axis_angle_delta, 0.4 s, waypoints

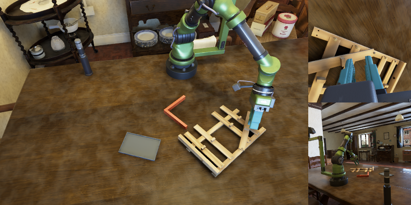R 464 169 845, 43 -17 -88, 82 -33 47, 22. Camera 884 -242 1508, -66 6 -74, 14 99 -4

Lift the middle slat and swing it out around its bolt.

position: 5.4 -4.6 -1.7; rotation: 0.37 0.93 0.01 25.6; gripper: 2.2
